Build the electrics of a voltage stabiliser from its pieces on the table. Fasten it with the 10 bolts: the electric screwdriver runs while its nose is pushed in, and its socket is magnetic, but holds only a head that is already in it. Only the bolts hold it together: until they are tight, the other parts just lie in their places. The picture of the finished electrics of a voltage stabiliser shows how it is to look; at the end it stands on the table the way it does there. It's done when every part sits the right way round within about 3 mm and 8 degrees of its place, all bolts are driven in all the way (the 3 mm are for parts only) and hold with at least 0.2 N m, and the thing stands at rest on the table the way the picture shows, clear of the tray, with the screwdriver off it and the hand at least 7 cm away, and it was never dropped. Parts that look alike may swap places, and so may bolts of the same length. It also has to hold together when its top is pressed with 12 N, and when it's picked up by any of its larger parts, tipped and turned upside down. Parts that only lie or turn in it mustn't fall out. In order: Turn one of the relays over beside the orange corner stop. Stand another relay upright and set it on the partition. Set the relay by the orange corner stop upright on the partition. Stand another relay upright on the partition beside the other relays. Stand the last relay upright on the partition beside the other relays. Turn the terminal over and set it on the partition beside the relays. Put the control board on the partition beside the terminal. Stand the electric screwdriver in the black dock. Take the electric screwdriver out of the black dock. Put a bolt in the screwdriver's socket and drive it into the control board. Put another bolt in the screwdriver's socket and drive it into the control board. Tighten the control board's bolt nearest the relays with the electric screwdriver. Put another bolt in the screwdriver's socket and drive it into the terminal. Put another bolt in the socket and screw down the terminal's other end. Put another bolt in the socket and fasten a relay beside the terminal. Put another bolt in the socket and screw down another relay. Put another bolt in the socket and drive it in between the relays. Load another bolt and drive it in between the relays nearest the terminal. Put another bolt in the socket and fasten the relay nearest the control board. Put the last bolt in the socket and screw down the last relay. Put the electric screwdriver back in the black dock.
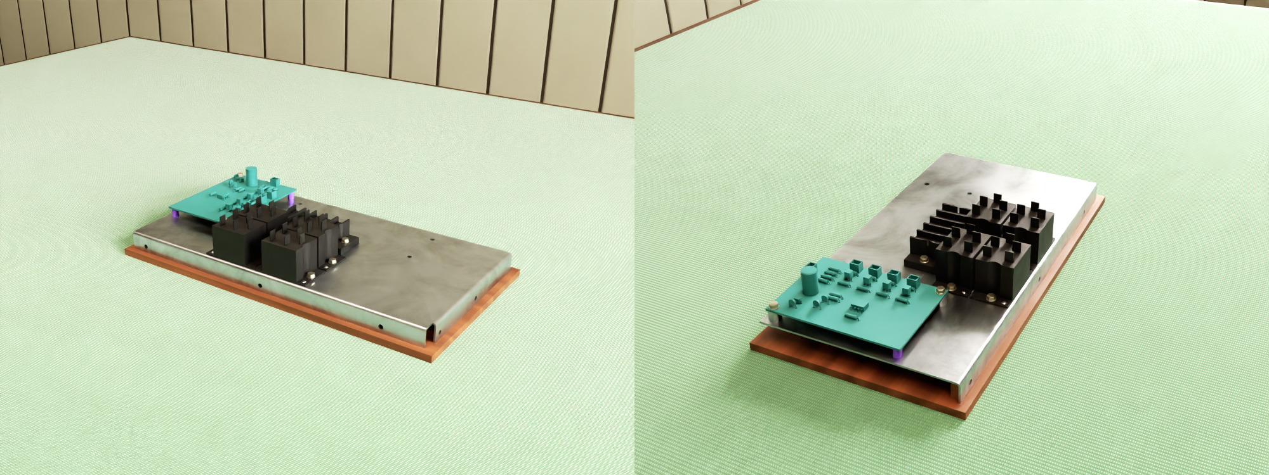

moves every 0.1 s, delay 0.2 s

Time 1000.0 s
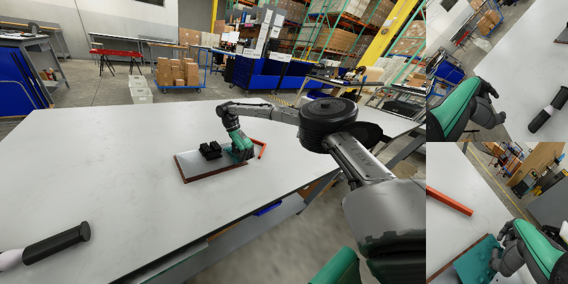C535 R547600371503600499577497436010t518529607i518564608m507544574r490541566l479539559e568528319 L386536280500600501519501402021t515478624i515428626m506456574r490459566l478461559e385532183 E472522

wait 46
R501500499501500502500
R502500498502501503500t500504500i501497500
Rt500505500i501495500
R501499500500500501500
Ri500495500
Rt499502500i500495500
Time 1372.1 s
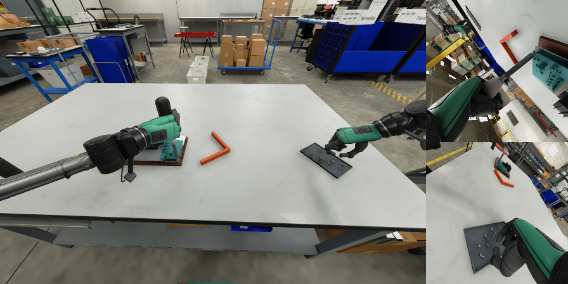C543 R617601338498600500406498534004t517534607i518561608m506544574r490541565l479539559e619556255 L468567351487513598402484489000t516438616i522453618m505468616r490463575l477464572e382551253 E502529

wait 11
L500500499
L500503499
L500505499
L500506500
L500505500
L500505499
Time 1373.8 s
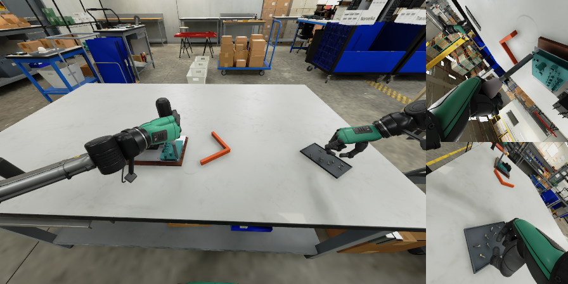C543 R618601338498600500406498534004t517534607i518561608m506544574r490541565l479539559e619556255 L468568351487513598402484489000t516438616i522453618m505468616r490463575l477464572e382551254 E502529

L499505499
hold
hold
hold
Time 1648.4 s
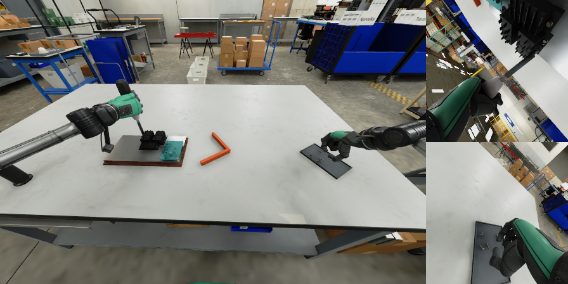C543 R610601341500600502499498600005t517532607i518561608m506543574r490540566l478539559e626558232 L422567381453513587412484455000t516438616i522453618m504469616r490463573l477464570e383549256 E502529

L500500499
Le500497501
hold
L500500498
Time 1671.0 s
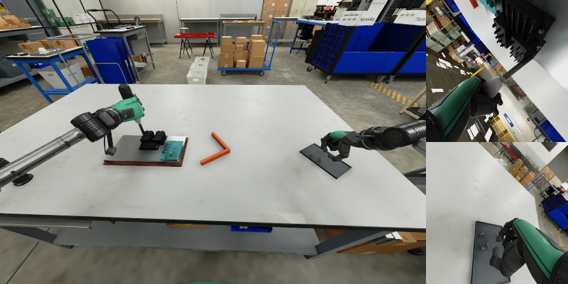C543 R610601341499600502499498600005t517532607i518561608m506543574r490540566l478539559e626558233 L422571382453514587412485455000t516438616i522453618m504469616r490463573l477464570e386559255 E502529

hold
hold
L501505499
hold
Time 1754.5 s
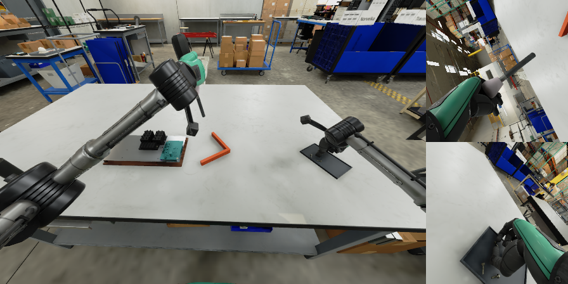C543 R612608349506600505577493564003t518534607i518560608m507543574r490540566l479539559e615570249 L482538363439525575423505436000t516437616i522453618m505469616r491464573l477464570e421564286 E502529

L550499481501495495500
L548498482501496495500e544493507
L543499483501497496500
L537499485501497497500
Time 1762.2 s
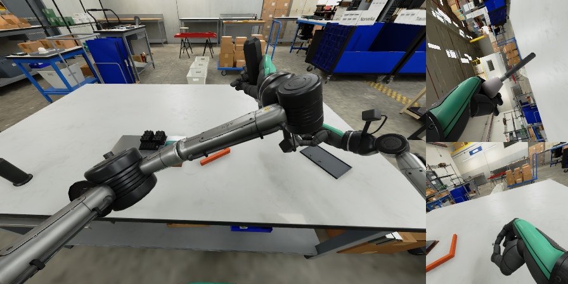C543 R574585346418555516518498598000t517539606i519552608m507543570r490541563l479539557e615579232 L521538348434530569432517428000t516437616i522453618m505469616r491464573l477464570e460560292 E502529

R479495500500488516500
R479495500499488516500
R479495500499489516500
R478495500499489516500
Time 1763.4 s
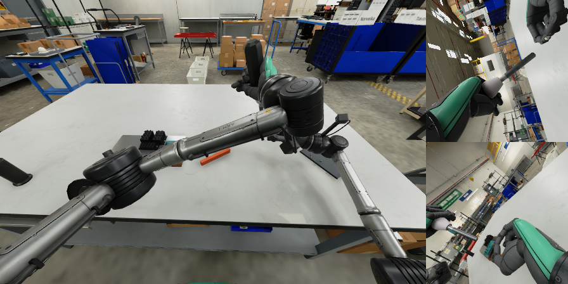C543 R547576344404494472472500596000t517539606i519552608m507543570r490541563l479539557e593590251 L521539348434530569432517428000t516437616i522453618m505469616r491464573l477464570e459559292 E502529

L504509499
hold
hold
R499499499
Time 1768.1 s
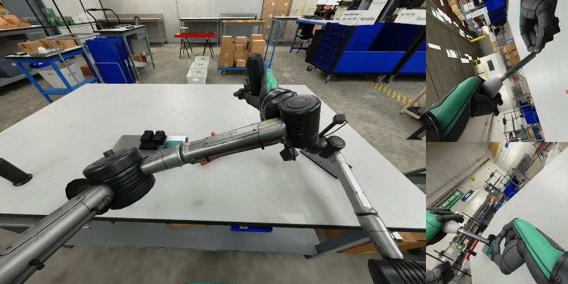C543 R545575343405492470470500595000t518540606i519552608m507545563r490542556l478542551e592591251 L524545349434529569433518428000t516437616i522453618m505469616r491464573l477464570e459559293 E502529

hold
hold
L501499499
L501499500
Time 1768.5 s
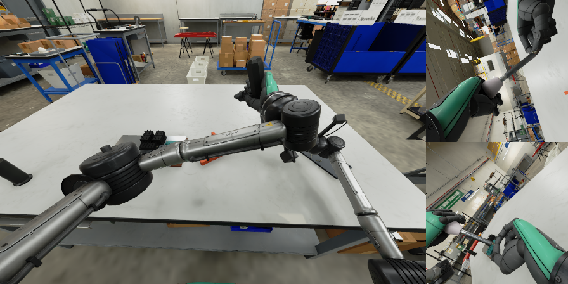C543 R545575343405492470470500595000t518540606i519552608m507545563r490542556l478542551e592591251 L524546349434529569433518428000t516437616i522453618m505469616r491464573l477464570e458557293 E502529

L501499500
L502498500499500500500
L503497500498500502500e503492502
R500498499 L504496500498500504500
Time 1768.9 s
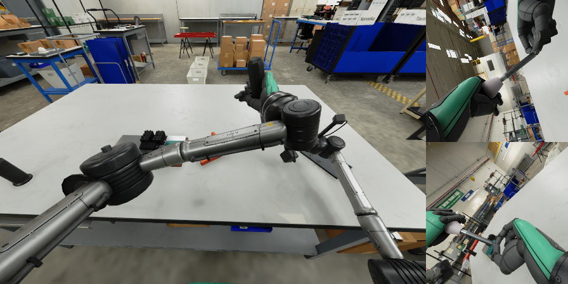C543 R545575343405492470470500595000t518540606i519552608m507545563r490542556l478542551e592591251 L524546349434529569433518428000t516437616i522453618m505469616r491464573l477464570e459557293 E502529

L505495501498500505500e505489503
L505496501498500505500
R500499500 L505496501498500505500e505489502
Rt501513491 L505495501498500504500
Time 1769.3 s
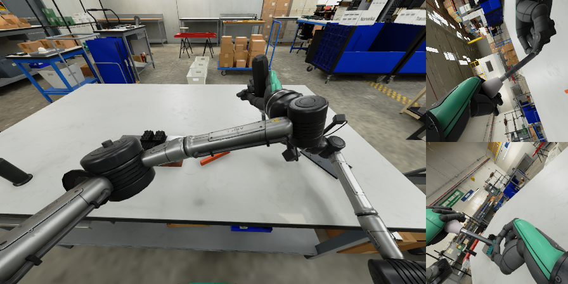C543 R545575343405492470470500595000t518540607i519552608m507545563r490542556l478542551e592591251 L526545349432527569432513428000t516437616i522453618m505469616r491464573l477464570e460554294 E502529

L505495501498500504500
L505496501498500505500e505490501
L505497501498501505500
L505497500498501505500e505490501
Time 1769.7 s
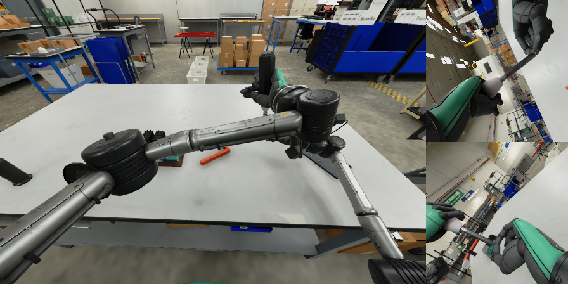C543 R545575343405492470470500595000t518540607i519552608m507545563r490542556l478542551e592591251 L528544350430524568431506427000t516437616i522453618m505469616r491464573l477464570e463550295 E502529

L505497501498500504500
L505497501498500504500e506490500
L505497501498500504500
Le503491500
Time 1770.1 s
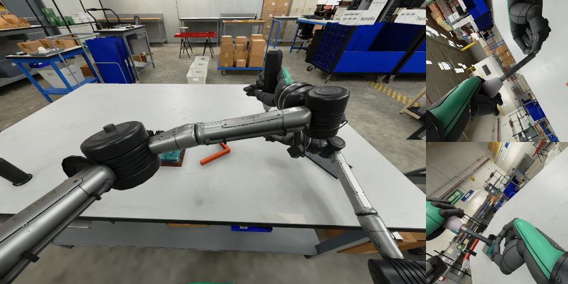C543 R545575343405492470470500595000t518540606i519552608m507545563r490542556l478542551e592591251 L530543351429520567431499428000t516437616i522453618m505469616r491464573l477464570e465546295 E502529

hold
L500499500500500500500
hold
hold
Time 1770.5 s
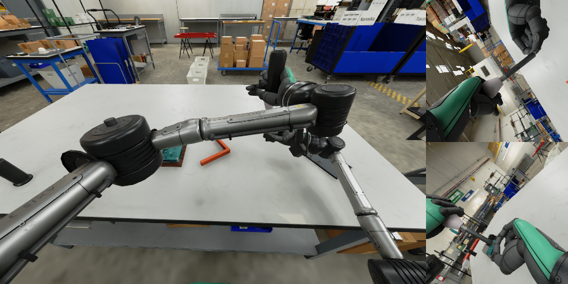C543 R545575343405492470470500595000t518540606i519552608m507545563r490542556l478542551e592591251 L531542351428518567431495428000t516437616i522453618m505469616r491464573l477464570e467543295 E502529

hold
hold
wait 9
L500498499500502500500
L501498501501508500500
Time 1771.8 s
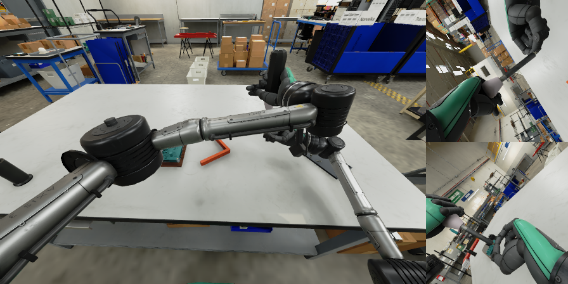C543 R545575343405492470470500595000t518540606i519552608m507545563r490542556l478542551e592591251 L532543351428518567431495428000t516437616i522453618m505469616r491464573l477464570e467543295 E502529

L503499503501514500500
L504499504501516500500
L504498504501517500500
L504498504502517500500
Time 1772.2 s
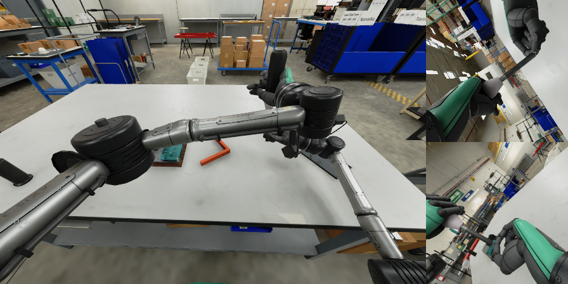C543 R545575343405492470470500595000t518540606i519552608m507545563r490542556l478542551e592591251 L533542353438517577422496438000t516437616i522453618m505469616r491464573l477464570e463544296 E502529

L504498503502517500500
L505498503502517500500
L505498503501517500500
L505498502501518500500
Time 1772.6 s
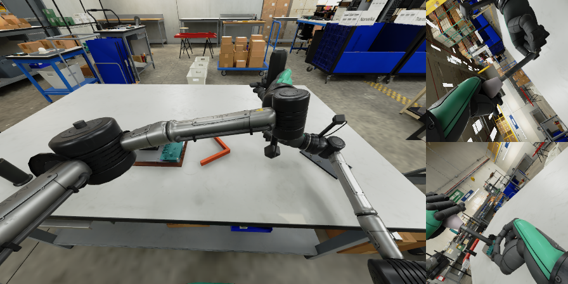C543 R545575343405492470470500595000t518540606i519552608m507545563r490542556l478542551e592591251 L536542355458514590409496458000t516437616i522453618m505469616r491464573l477464570e452545297 E502529

L505498502502518500500
L505498502502517500500
L506498502501517501500
L506498501501517501500
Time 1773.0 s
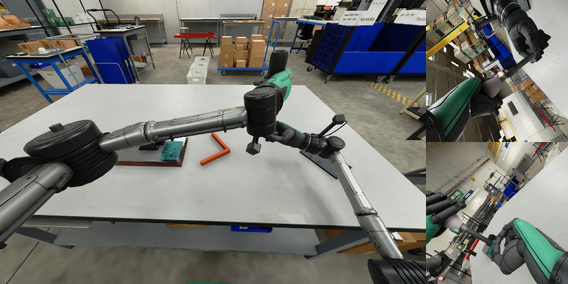C543 R545575343405492470470500595000t518540606i519552608m507545563r490542556l478542551e592591251 L539542356482511598402497482000t516437616i522453618m505469616r491464573l477464570e443546297 E502529

L506498500501518500500
L506498500502518500500
L506498500502517500500
L506498500501517501500
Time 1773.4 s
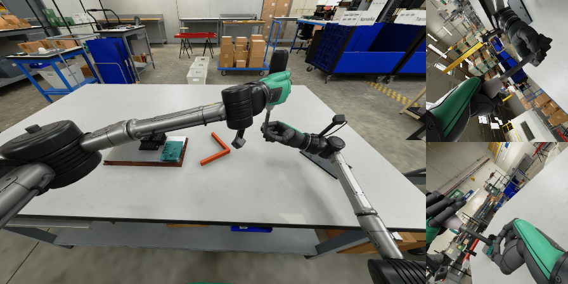C543 R545575343405492470470500595000t518540606i519552608m507545563r490542556l478542551e592591251 L543541356507509599400496507000t516437616i522453618m505469616r491464573l477464570e435546296 E502529

L506498499501518501500
L506498499501518500500
L505498499501516500500
hold
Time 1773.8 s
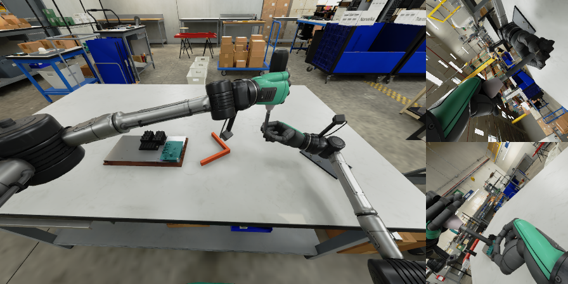C543 R545575343405492470470500595000t518540606i519552608m507545563r490542556l478542551e592591251 L546541356528507596404494528000t516437616i522453618m505469616r491464573l477464570e429542295 E502529

L501498500500503500500
hold
hold
Le503524499
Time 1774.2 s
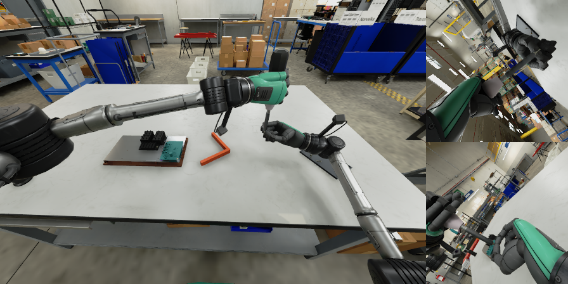C543 R545575343405492470470500595000t518540606i519552608m507545563r490542556l478542551e592591251 L548541356542505591409494542000t516437616i522453618m505469616r491464573l477464570e427538295 E502529

L499499499499500501500
hold
L500497499
hold
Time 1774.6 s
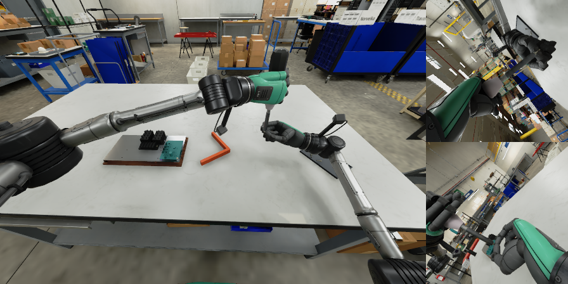C543 R545575343405492470470500595000t518540606i519552608m507545563r490542556l478542551e592591251 L548541356542506591409494542000t516437616i522453618m505469616r491464573l477464570e427543295 E502529

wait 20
L500498499
L500496499
L499495499
L499494499
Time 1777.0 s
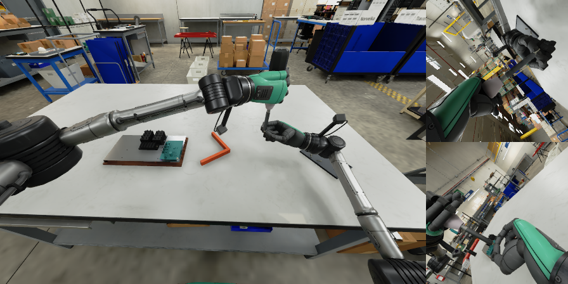C543 R545575343405492470470500595000t518540606i519552608m507545563r490542556l478542551e592591251 L548540356542505591409494542000t516437616i522453618m505469616r491464573l477464570e427543295 E502529

L499493499
L499491499
L499490499
L498489499
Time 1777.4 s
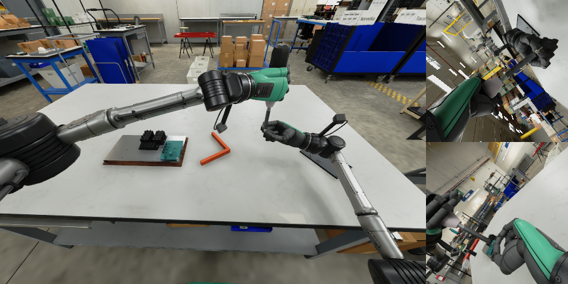C543 R545575343405492470470500595000t518540606i519552608m507545563r490542556l478542551e592591251 L547538356542505591409494542000t516437616i522453618m505469616r491464573l477464570e427541295 E502529

L498490499
hold
hold
hold
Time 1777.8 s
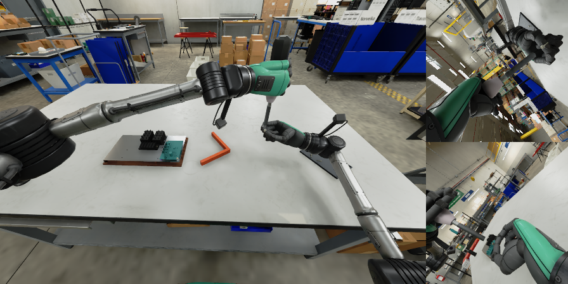C543 R545575343405492470470500595000t518540606i519552608m507545563r490542556l478542551e592591251 L547535355542505591409494542000t516437616i522453618m505469616r491464573l477464570e426538295 E502529

hold
hold
hold
hold
hold
hold
hold
hold
hold
hold
hold
hold
hold
hold
Rt501513491
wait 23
L499499499499497500500
L495500500498491498500
L491502501497485497500
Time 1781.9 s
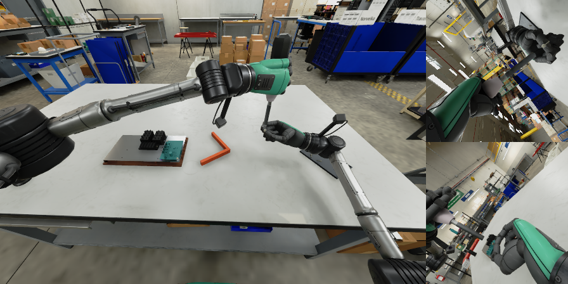C543 R545575343405492470470500595000t518540606i519552608m507545563r490542556l478542551e592591251 L547534355542505591409494542000t516437616i522453618m505469616r491464573l477464570e426538295 E502529

L489502501496483496500
L489502500497483496500m499500500
L490502499497483496500
L490502498497482496500m500499500
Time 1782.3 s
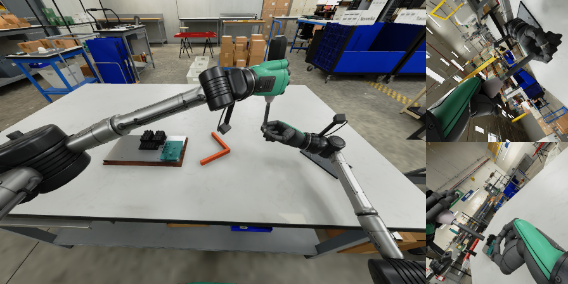C543 R545575343405492470470500595000t518540606i519552608m507545563r490542556l478542551e592591251 L543535356525507596403498526000t516437616i522453618m505469616r491464573l477464570e429549294 E502529

L490502498497482496500m501498501
L490503497497482496500
L489503497497483496500m500499501
L490503496497483496500m499500500
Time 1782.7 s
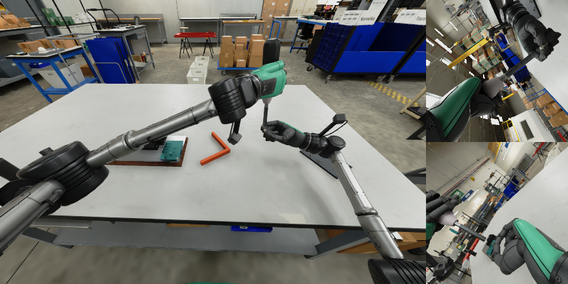C543 R545575343405492470470500595000t518540606i519552608m507545563r490542556l478542551e592591251 L538537357502510599400505501000t516437616i522453618m504469616r491464573l477464570e435557293 E502529

L490503494497483496500
L491504493497482496500m500499501
R500500499 L492504493496482496500m500498502
L492503493496483495500
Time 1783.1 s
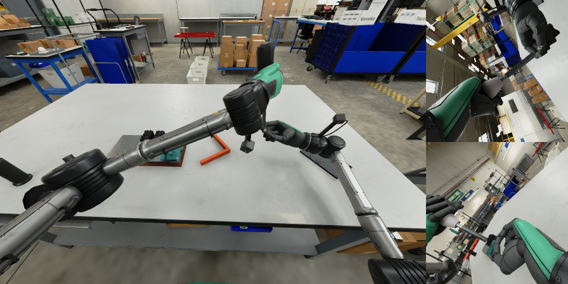C543 R545575343405492470470500595000t518540606i519552608m507545563r490542556l478542551e592591251 L533539356481514597403510480000t516437616i522453618m504469616r491464573l477464570e441562292 E502529

L492503492497483495500
L492503492497483496500t508490494
L493503492497482496500
L494504492496482496500
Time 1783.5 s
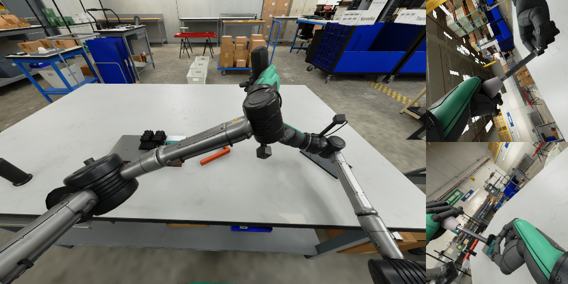C543 R545575343405492470470500595000t518540606i519552608m507545563r490542556l478542551e592591251 L528541353457521588413515454000t516437616i522453618m504468616r491464573l477464570e449564291 E502529

L495504491496483496500e520493501
L496502492497486497500e514489503
L498500495
hold
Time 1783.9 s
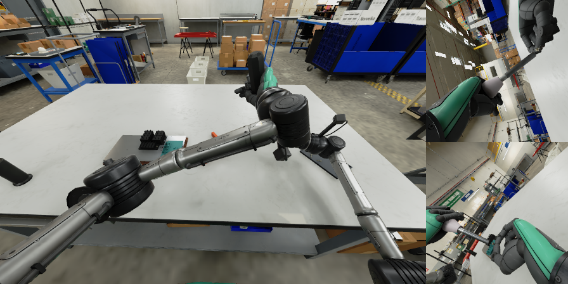C543 R545575343405492470470500595000t518540606i519552608m507545563r490542556l478542551e592591251 L524544350438528573428517433000t516438616i522453618m504468616r491464573l477464570e458563291 E502529

L500499499500499499500
hold
hold
hold
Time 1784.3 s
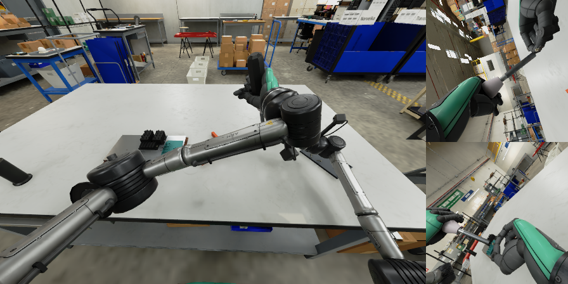C543 R545575343405492470470500595000t518540606i519552608m507545563r490542556l478542551e592591251 L523544348434529569433517428000t516438616i522453618m504468616r491464573l477464570e460561291 E502529

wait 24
L501500499m501499500
L502501499e499495502
L503502499
Rt500514491 L501501500m499500500e497493503
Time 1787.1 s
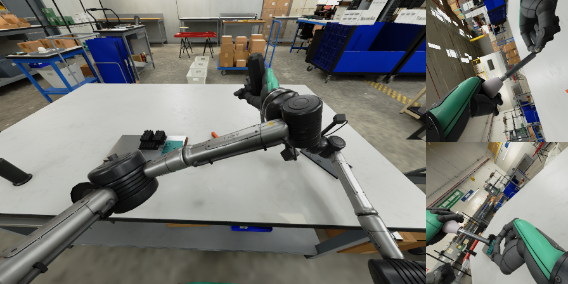C543 R545575343405492470470500595000t518540606i519552608m507545563r490542556l478542551e592591251 L524545348433529569433518428000t516438616i522453618m504469616r491464573l477464570e460561291 E502529

R499499500 L501502499t509490494m499501499e496493503
hold
Li497512493e498493503
R500499499 L501499499499500499500e498491503
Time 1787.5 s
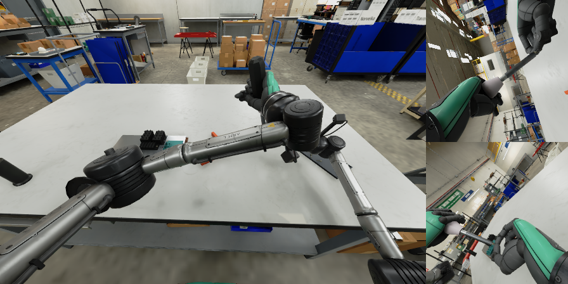C543 R545575343405492470470500595000t518540606i519552608m507545563r490542556l478542551e592591251 L524546348433529569433518428000t516438616i522453618m504469615r491464573l477464570e459558293 E502529

hold
L502498500i497511494
L503498500499500500500m500501499
L504497501498500502500e503492502
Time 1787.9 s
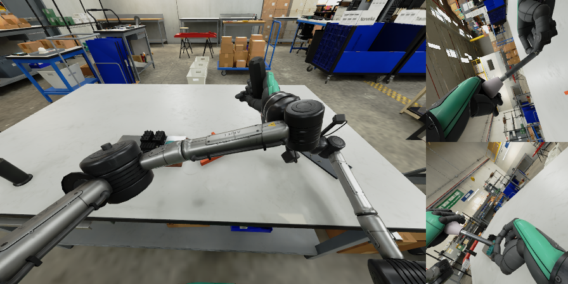C543 R545575343405492470470500595000t517540606i519552608m507545563r490542556l478542551e592591251 L525546349433529569433518428000t516438616i522453618m504469615r491464573l477464570e459556294 E502529

L505496501498500504500m500502499
L505496500498500505500
L505496500498500504500e505490502
L505496500498501504500m499502498
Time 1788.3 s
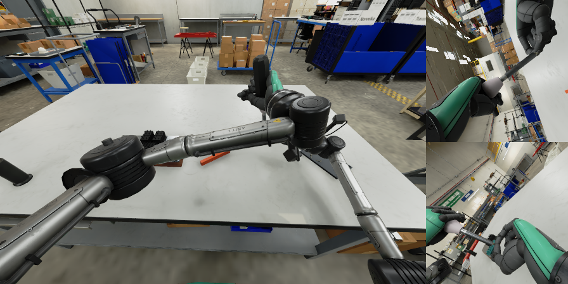C543 R545575343405492470470500595000t517540606i519552608m507545563r490542556l478542551e592591251 L526545349432527568432513427000t516438616i523453618m504470615r491464573l477464570e460553294 E502529

Rt502513491 L505496501498501504500
L505496501498500504500e505490501
L505496501498500504500
L505497501498500504500
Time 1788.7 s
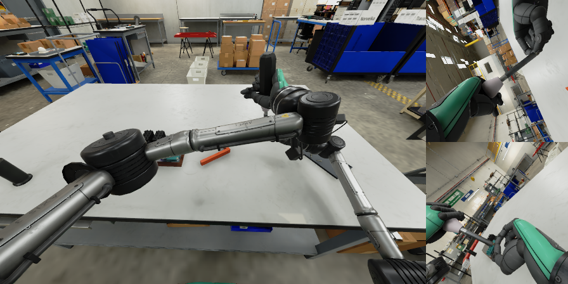C543 R545575343405492470470500595000t516540606i519552608m507545563r490542556l478542551e592591251 L528544350431524568431507428000t517438616i523453618m504470615r491464573l477464570e463550295 E502529

L505497501498500504500e506490500
L505497501498500505500m500502498
L505497501498500505500
L505498501498500504500e505491500
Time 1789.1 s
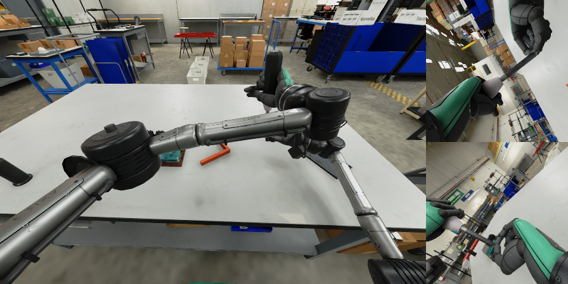C543 R545575343405492470470500595000t516540606i519552608m507545563r490542556l478542551e592591251 L530543350429520567431500427000t517438616i523453618m504470615r491464573l477464570e465546295 E502529

L503498501
Lm499502498e500492501
hold
hold
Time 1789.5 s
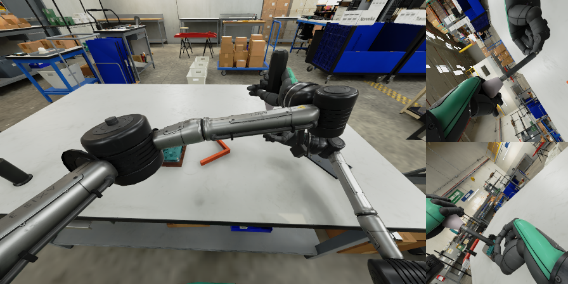C543 R545575343405492470470500595000t516540606i519552608m507545563r490542556l478542551e592591251 L532543351428517567432495427000t516438616i523453618m504470614r491464573l477464570e467542295 E502529

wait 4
Rt503513491
Lm500503498
Lt508490494
hold
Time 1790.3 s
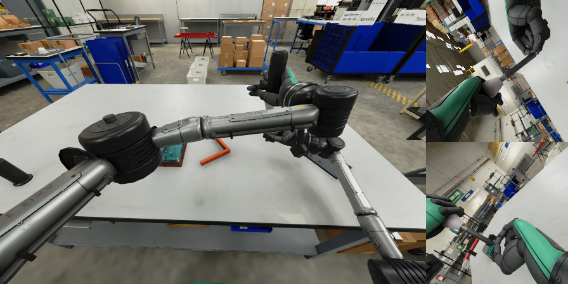C543 R545575343405492470470500595000t516540606i519552608m507545563r490542556l478542551e592591251 L532543351428518567431495427000t517438616i523453618m504470614r491464573l477464570e467541295 E502529

Ri503487491
Li497511494m499503497
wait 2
L500499500500502500500t509489493i498511494
L502499502501508500500t510489493m500502498
L503498503501514500500
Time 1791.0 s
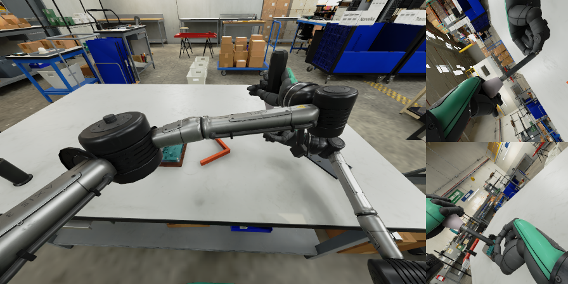C543 R545575343405492470470500595000t517540606i519552608m507545563r490542556l478542551e592591251 L532543351428518567431495427000t515438616i521453618m504471613r491464573l477464570e467541295 E502529

L503498504501516500500
L504498504501517500500
L505499504502517500500
L505499503502517500500
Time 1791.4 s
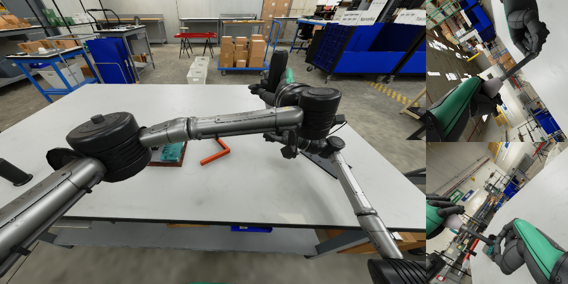C543 R545575343405492470470500595000t517540606i519552608m507545563r490542556l478542551e592591251 L534542353440516578420496440000t515438616i521453618m504471613r491464573l477464570e460542296 E502529

L504498503501517500500
L504498503501518500500
L505498503502518500500
L505499502502517500500
